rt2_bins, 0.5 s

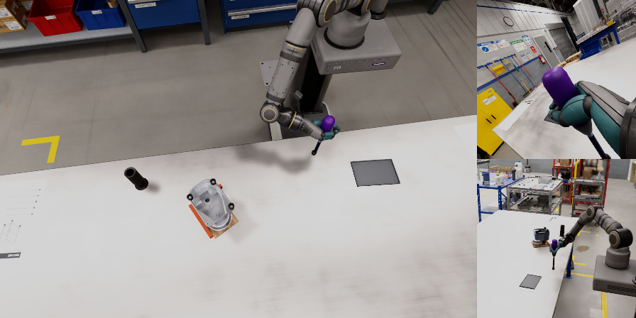R 443 -119 152, -20 95 -22, 98 21 -2, 0, tips 13 37 102, 18 48 103, 3 38 103. Base. Camera 897 -441 870, -46 0 -89, 8 100 -4

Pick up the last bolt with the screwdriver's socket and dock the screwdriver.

0 120 124 128 128 129 188 255 128 128 128 128 128 128 128 128 128 128 128 128
